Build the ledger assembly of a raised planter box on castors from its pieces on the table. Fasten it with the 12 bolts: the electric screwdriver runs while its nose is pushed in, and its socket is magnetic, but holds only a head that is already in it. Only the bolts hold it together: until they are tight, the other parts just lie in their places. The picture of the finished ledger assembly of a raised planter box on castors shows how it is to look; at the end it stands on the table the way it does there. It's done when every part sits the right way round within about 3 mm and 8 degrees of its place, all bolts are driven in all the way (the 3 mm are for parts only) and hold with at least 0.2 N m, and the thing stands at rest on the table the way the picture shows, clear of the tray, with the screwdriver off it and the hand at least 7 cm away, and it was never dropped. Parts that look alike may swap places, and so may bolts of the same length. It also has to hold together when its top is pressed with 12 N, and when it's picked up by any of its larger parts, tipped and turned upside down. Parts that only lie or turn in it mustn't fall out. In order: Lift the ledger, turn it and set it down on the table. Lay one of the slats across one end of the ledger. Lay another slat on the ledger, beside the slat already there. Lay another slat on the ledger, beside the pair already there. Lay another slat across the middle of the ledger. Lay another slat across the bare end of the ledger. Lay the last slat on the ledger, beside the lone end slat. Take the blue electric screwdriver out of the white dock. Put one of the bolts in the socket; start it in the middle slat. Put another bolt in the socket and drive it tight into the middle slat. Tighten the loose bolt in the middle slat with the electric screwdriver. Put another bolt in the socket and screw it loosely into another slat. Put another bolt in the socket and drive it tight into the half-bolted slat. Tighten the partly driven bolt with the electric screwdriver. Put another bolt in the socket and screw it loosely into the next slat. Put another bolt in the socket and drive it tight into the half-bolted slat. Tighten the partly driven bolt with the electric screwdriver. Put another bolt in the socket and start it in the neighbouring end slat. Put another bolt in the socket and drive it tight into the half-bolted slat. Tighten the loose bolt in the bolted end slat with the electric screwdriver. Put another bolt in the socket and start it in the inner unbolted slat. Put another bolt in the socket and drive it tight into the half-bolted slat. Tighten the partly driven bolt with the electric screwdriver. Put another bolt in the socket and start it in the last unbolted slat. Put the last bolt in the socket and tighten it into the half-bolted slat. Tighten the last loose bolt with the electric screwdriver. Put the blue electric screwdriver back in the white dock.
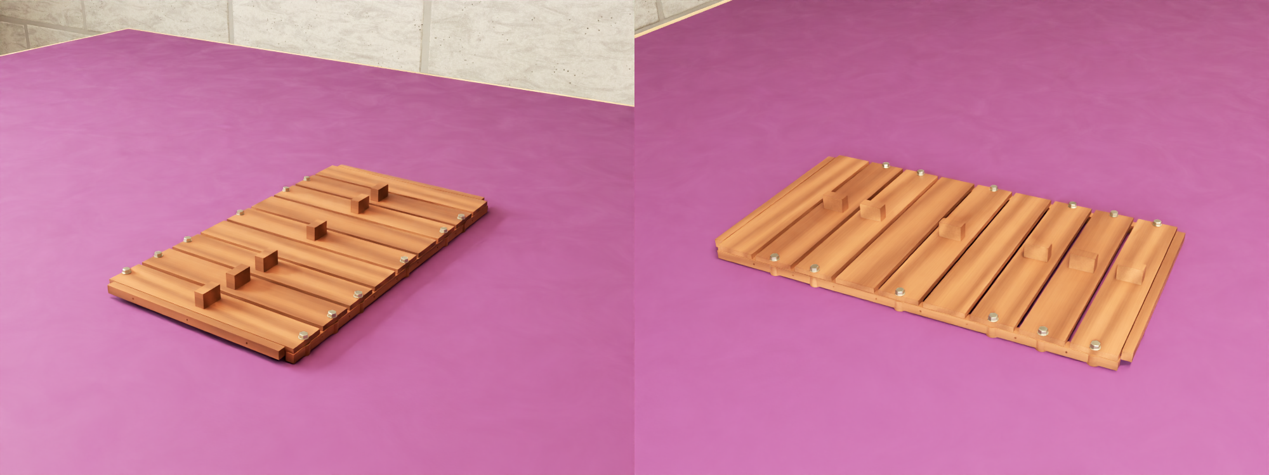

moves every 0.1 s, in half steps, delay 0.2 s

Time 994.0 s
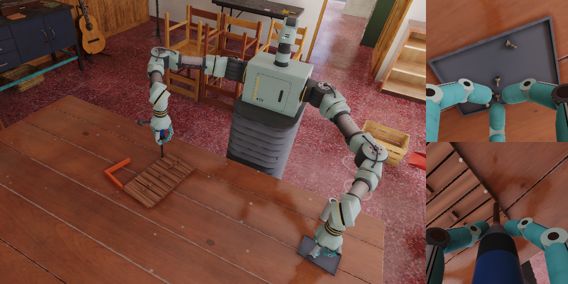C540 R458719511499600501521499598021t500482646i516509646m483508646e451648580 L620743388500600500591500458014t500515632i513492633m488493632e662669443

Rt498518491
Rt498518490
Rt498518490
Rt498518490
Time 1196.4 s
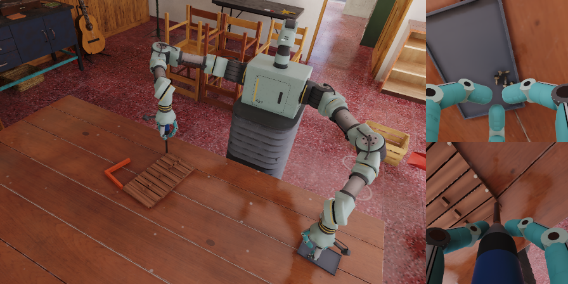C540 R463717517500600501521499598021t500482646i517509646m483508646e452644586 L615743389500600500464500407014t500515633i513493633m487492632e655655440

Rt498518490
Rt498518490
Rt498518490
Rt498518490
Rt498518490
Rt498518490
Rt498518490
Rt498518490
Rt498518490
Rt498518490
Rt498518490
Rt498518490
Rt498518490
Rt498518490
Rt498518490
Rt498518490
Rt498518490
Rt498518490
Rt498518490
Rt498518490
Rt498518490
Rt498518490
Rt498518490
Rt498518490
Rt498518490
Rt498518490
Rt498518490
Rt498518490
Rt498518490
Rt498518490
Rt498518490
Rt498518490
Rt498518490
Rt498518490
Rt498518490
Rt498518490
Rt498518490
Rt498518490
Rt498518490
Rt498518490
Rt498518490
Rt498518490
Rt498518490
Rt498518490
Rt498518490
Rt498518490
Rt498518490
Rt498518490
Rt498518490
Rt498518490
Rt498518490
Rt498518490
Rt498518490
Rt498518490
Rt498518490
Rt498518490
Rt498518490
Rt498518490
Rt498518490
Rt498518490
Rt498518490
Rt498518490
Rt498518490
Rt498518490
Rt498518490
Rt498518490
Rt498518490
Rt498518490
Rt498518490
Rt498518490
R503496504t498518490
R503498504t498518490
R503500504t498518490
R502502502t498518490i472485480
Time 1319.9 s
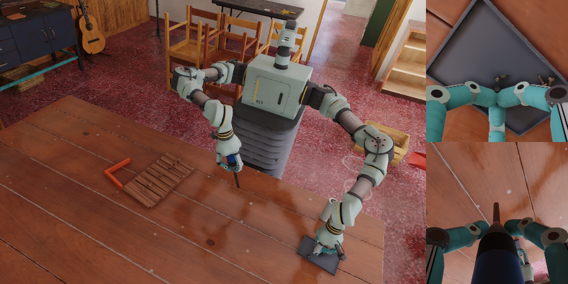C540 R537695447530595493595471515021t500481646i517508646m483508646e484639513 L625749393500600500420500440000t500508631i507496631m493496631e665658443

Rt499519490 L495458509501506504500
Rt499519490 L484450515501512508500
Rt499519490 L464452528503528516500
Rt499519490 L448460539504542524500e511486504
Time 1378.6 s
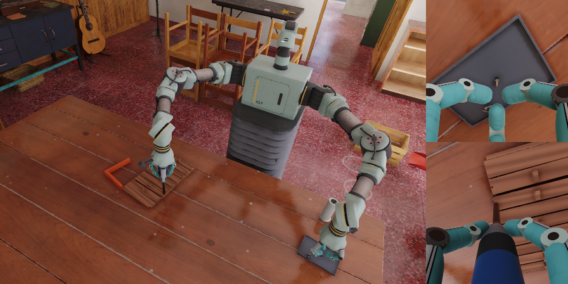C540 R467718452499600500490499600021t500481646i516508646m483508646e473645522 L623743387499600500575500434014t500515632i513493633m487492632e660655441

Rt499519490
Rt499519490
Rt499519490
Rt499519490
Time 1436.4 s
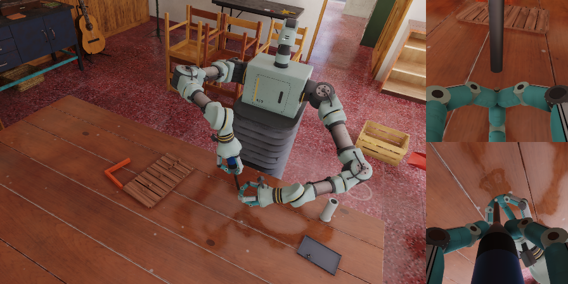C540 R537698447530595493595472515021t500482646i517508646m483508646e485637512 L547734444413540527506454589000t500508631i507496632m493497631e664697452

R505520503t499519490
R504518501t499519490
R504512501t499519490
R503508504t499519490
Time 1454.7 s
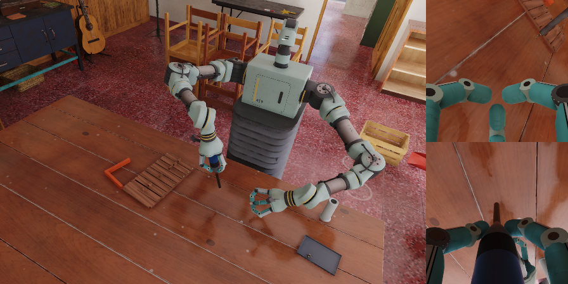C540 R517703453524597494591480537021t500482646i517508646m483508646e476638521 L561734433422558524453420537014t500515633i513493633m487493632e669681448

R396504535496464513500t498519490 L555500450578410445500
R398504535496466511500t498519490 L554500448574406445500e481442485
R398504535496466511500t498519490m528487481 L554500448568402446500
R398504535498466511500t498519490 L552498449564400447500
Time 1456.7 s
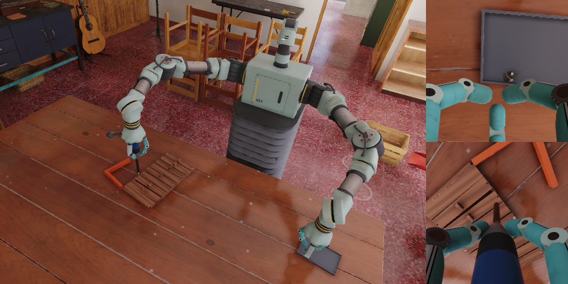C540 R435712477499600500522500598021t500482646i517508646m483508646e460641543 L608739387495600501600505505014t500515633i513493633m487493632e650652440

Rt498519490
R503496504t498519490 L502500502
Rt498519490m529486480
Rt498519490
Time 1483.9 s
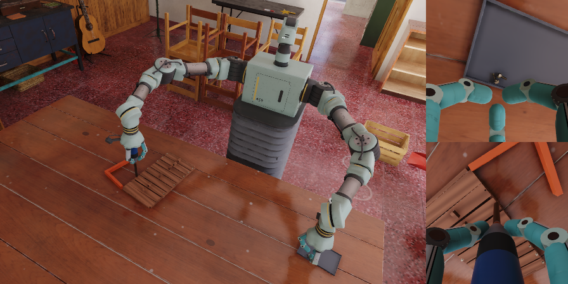C540 R433718476499600500522500598021t500482646i517508646m483508646e460645542 L611742385500600499597500525014t500515633i513493633m487493632e649655439

R502498502t498518491m528487481
Rt498518491
Rt498518490m529486480
Rt498518490
Rt498518490
Rt498518490
Rt498518490
Rt498518490
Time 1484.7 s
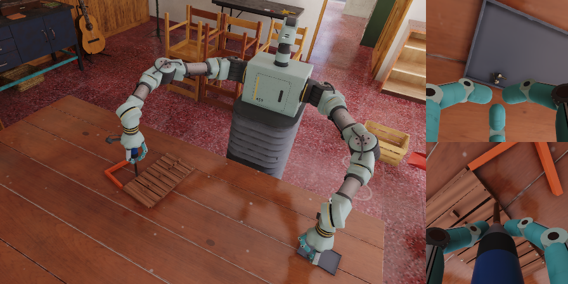C540 R433718476499600500522500598021t500482646i517508646m483508646e460645542 L611742385500600499597500525014t500515633i513493633m487493632e649655439

Rt498518490
Rt498518490
Rt498518490
Rt498518490
Rt498518490
Rt498518490
Rt498518490
Rt498518490
Rt498518490
Rt498518490
Rt498518490
Rt498518490
Rt498518490
Rt498518490
Rt498518490
Rt498518490
Rt498518490
Rt498518490
Rt498518490
Rt498518490
Rt498518490
Rt498518490
Rt498518490
Rt498518490
Rt498518490
Rt498518490
Rt498518490
Rt498518490
Rt498518490
Rt498518490
Rt498518490
Rt498518490
Rt498518490
Rt498518490
Rt498518490
Rt498518490
Rt498518490
Rt498518490
Rt498518490
Rt498518490
Rt498518490
Rt498518490
Rt498518490
Rt498518490
Rt498518490
Rt498518490
Rt498518490
Rt498518490
Rt498518490
Rt498518490
Rt498518490
Rt498518490
Rt498518490
Rt498518490
Rt498518490
Rt498518490
Rt498518490
Rt498518490
Rt498518490
Rt498518490
Rt498518490
Rt498518490
Rt498518490
Rt498518490
Rt498518490
Rt498518491
Rt498518490
Rt498518490
Rt498518490
Rt498518490
Rt498518491
R500502502t498518491
R500506502t498518490
R502508502t498518490
R503510504t498518491
Rt498518491
Rt498518491
Rt498518491
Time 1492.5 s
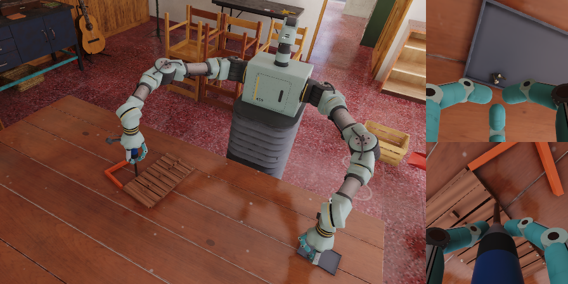C540 R433719476499600500522500598021t500482645i517508646m484508646e460645541 L611742385500600499597500525014t500515633i513493633m487493632e648655439

R501506504t498518491
Rt498518491
Rt498518490
Rt498518490
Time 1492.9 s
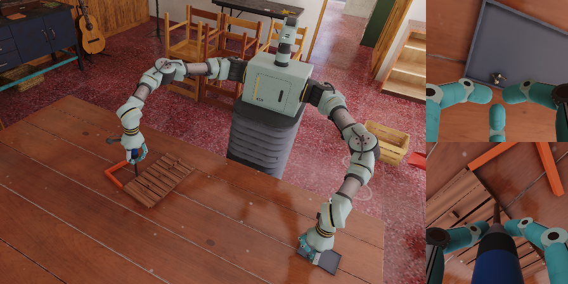C540 R433719476499600500522500598021t500482646i517508646m484508646e460645541 L611742385500600499597500525014t500515633i513493633m487493632e648655439

R501506504t498518490
Rt498518491
Rt498518491
R501506504t498518491
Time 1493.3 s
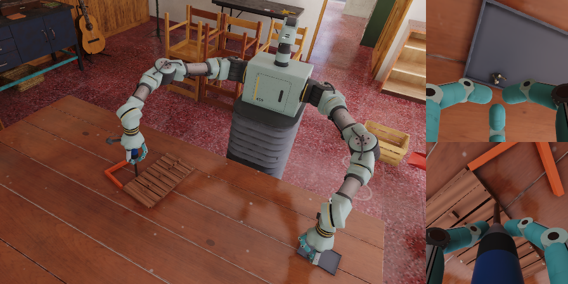C540 R433719476499600500522500598021t500482646i517508646m483508646e460645541 L611742385500600499597500525014t500515633i513493633m487493632e648655439

Rt498518490
Rt498518490
R501508504t498518490
Rt498518490
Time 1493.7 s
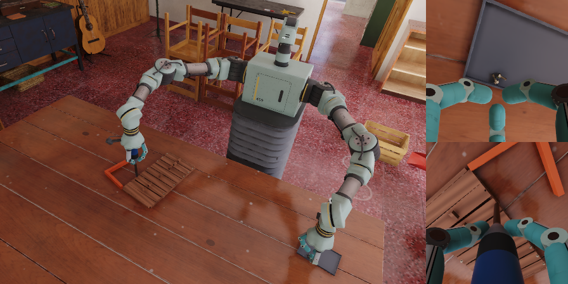C540 R433720476499600500522500598021t500482646i517508646m483508646e460645541 L611742385500600499597500525014t500515633i513493633m487493632e648655439

Rt498518491
Rt498518491
Rt498518491
Rt498518490
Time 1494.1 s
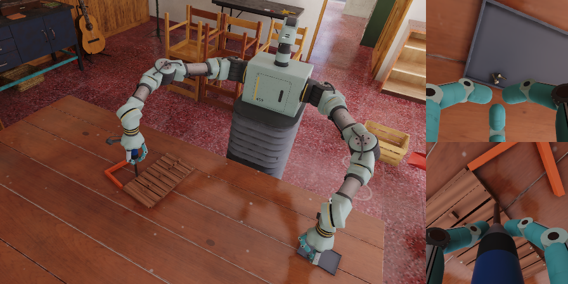C540 R433720476499600500522500598021t500482646i517508646m483508646e460646541 L611742385500600499597500525014t500515633i513493633m487493632e648655439

Rt498518490
Rt498518490
Rt498518490
R501506504t498518491
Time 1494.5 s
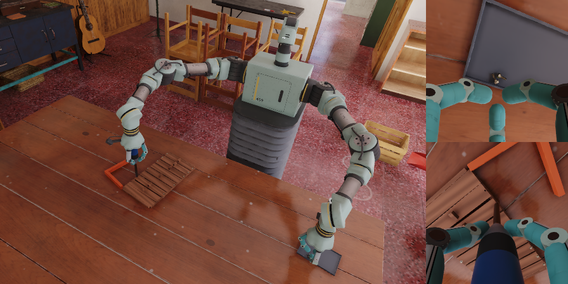C540 R433720476499600500522500598021t500482646i517508646m483508646e460646541 L611742385500600499597500526014t500515633i513493633m487493632e648655439

Rt498518491
R503508504t498518490
Rt498518490
Rt498518491
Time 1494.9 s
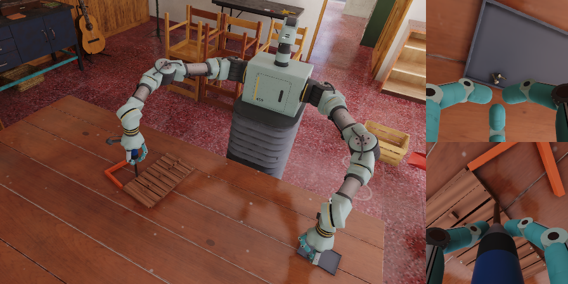C540 R433720476499600500522500598021t500482646i517508646m483508646e460646541 L611742385500600499597500525014t500515633i513493633m487493632e648655439

Rt498518491
R500506502t498518491
Rt498518491
R501508504t498518490
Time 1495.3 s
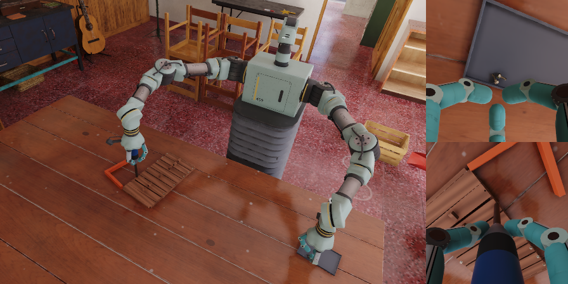C540 R434720476499600500522500598021t500482646i517508646m484508646e460646541 L611742385500600499597500525014t500515633i513493633m487493632e648655439

Rt498518491i471486480m528486481
Rt498518491
Rt498518491m529486480
Rt498518491
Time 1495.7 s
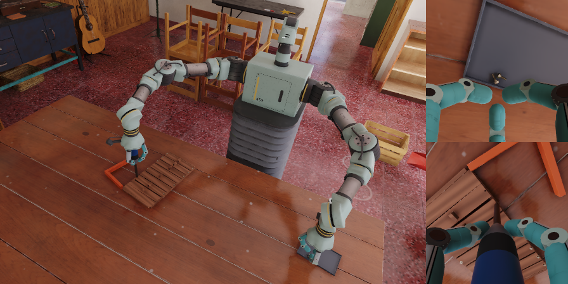C540 R433720476499600500522500598021t500482646i517509646m484508646e460646541 L611742385500600499597500525014t500515633i513493633m487493632e648655439

R501506504500500500500t498518490i470489480m528483478
Rt498518490m526481478
Rt498518490m525483481
R499502504t498518490m525484482
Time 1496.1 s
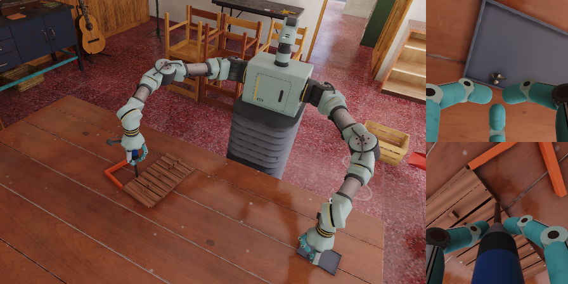C540 R434720476499600500521501598021t500482646i518507646m485510646e460646541 L611742385500600499597500526014t500515633i513493633m487493632e648655439

R499498504t498518490m525483481
R499496504t498518490i469490480
R501496504t498518490
Rt498518490
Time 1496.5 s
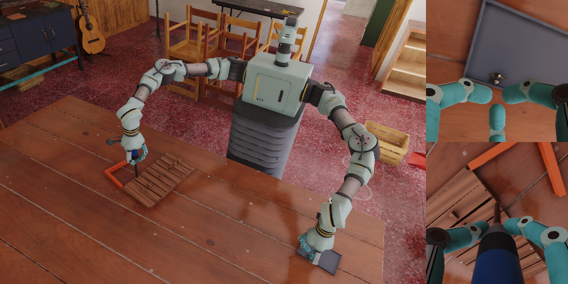C540 R434720476499600500521501598021t500482646i518507646m485509646e460646541 L611742385500600499597500525014t500515633i513493633m487493632e648655439

R501498504t498518490
Rt498518490
Rt498518490i469490480m525483481
Rt499518490
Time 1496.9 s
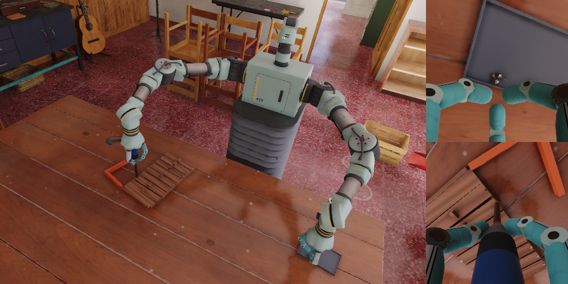C540 R434720476499600500521500598021t500482646i518507646m485509646e460645541 L611742385500600499597500525014t500515633i513493633m487493632e648655439

Rt499518490
Rt499518490i469491480
Rt499518490m525482481
Rt499518490
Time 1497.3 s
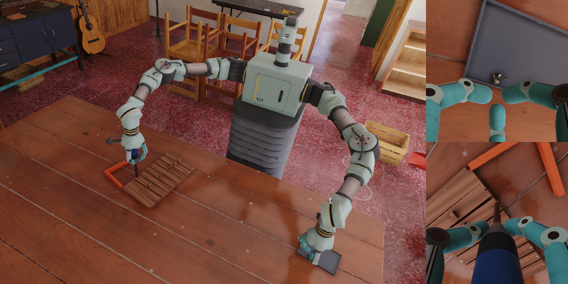C540 R434720476499600500521500598021t500482646i518508646m484509646e460645541 L611742385500600499597500525014t500515633i513493633m487493632e648655439

Rt499518490m524482481
Rt499518490
Rt499518490m525482481
Rt499518490
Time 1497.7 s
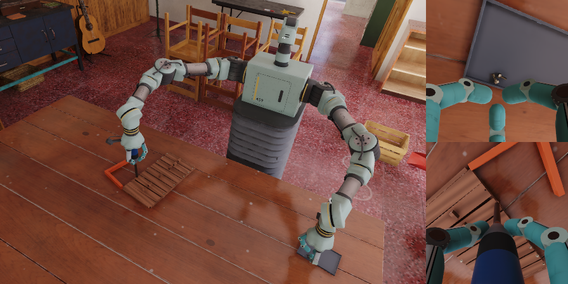C540 R434720476499600500521500598021t500482646i517508646m484508646e460645541 L611742385500600499597500525014t500515633i513493633m487493632e648655439

Rt499518490
Rt499519490
Rt499519490
Rt499518490i469491480
Rt499518490
Rt499518490
Rt499519490m525482481
Rt499519490
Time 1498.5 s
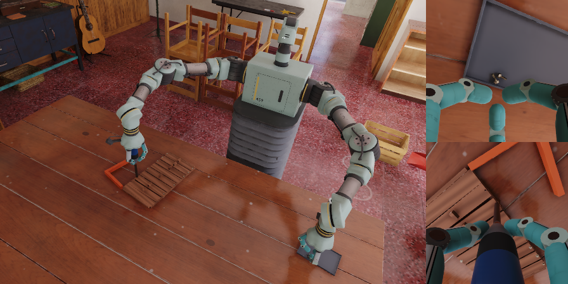C540 R433720476499600500521500598021t500482646i517508646m484508646e460645541 L611742385500600499597500525014t500515633i513493633m487493632e648655439

Rt499518490
Rt499518490
Rt499518490
Rt499519490
Rt499519490
Rt499519490
Rt499519490m524482481
Rt499519490
Rt499519490m525482481
Rt499519490m526482480
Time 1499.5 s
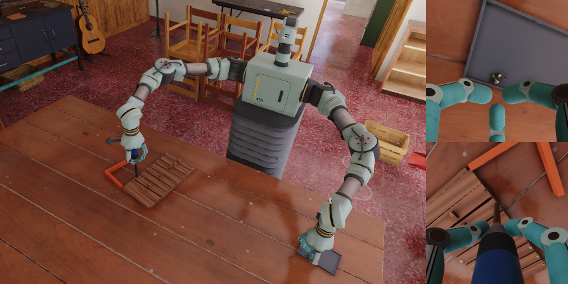C540 R433720476499600500521500598021t500482646i517509646m484508646e460645541 L611742385500600499597500525014t500515633i513493633m487493632e648655439

Rt499519490
Rt499519490m525482481
Rt499519490
Rt499519490
Rt499519490
Rt499519490
Rt499519490
Rt499519490
Rt499519490
Rt499519490
Rt499519490
Rt499519490
Rt499519490
Rt499519490
Rt499519490
Rt499519490
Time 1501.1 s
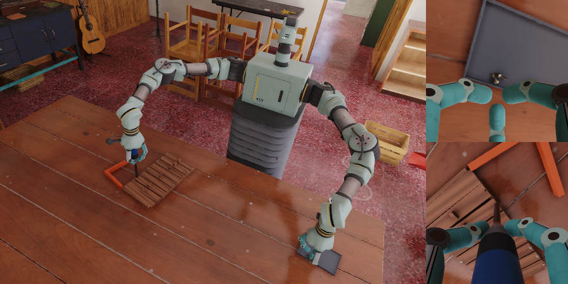C540 R433720476499600500521500598021t500482646i517509646m483508646e460645541 L611742385500600499597500525014t500515633i513493633m487493632e648655439

Rt499519490
Rt499519490
Rt499519490
Rt499519490
Rt499519490
Rt499519490
Rt499519490
Rt499519490
Rt499519490
Rt499519490
Rt499519490
Rt499519490
Rt499519490
Rt499519490
Rt499519490
Rt499519490
Rt499519490
Rt499519490
Rt499519490
Rt499519490
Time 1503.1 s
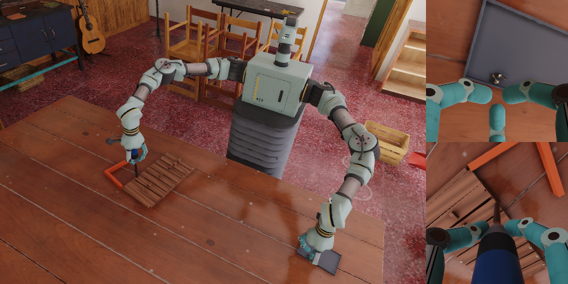C540 R433720476499600500521500598021t500482646i517509646m483508646e460645541 L611742385500600499597500525014t500515633i513493633m487493632e648655439

Rt499519490
Rt499519490
Rt499519490
Rt499519490
Rt499519490
Rt499519490
Rt499519490
Rt499519490
R502500502t499519490
R506500499503500504500t499519490
R512500496508500509500t499519490
R521500491513500516500t499519490
R528502485518500523500t499519490m525483481
R535506480521500529500t499519490m526483481
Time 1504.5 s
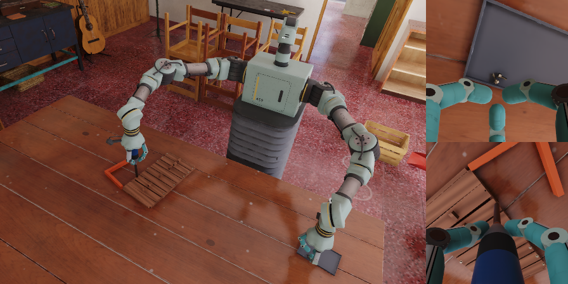C540 R434720476497600501521499598021t500482646i517509646m483508646e461645540 L611742385500600499597500525014t500515633i513493633m487493632e648655439

R537508478524500533500t499519490m526482480
R539510477524500535500t499519490
R537512478524500533500t499519490e554516422
R532512483521500529500t499519490m525483481
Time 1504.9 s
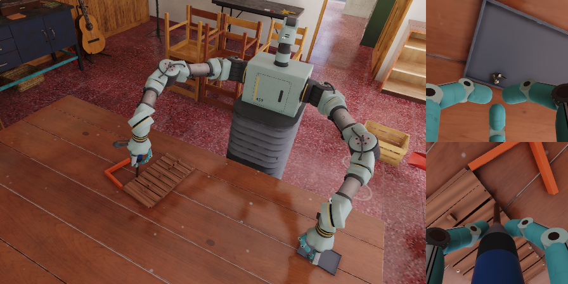C540 R438720473482598512522492597021t500482646i517509646m483508646e466643533 L611742385500600499597500526014t500515633i513493633m487493632e648655439

R526512488518500523500t499519490
R519504493513500516500t499519490m527482480e532522458
R513498496508500509500t499519490
R508492501t499519490m526483481
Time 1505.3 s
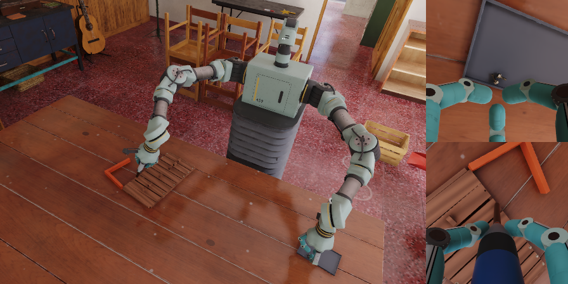C540 R443722469464590524524484596021t500482646i517509646m483508646e474644522 L611742385500600499597500526014t500515633i513493633m487493632e649655439

R506486501t499519490
R506482501t499519490i470489480m526484481
R504484499t499519489
Rt499519489
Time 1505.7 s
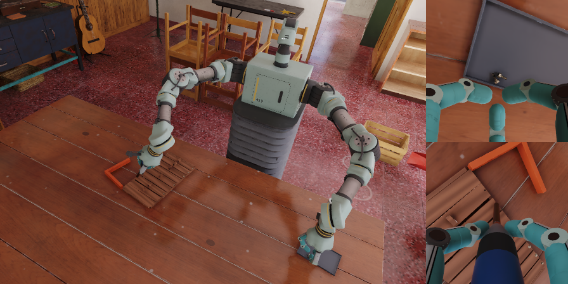C540 R445722469461588527525481595021t500482646i516509646m483507646e475645519 L611742385500600499597500525014t500515633i513493633m487493632e649655439

R502492502t499519490
Rt499519490
Rt499519490
R501496504t499519490i471488480m527485481
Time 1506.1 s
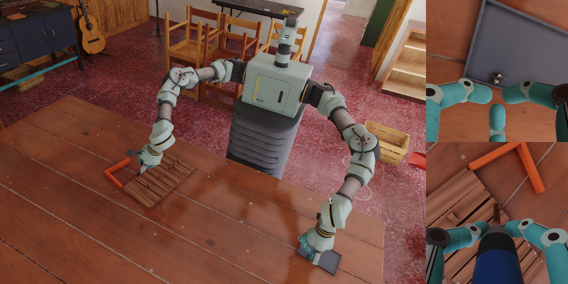C540 R445720468461588527525481595021t500482646i516510646m483507646e476644519 L611742385500600499597500526014t500515633i513493633m487493632e649655439

Rt499519490
Rt499519490
Rt499519490 L501496504
Rt499519490
Rt499519490
Rt499519490
Rt498519490i471487480m527485481
Rt498519490
Rt498519490
Rt498519489
Rt498519489
Rt498519489m528485480
Rt498519489
Rt498519490i472487480m527486481
Rt498519490
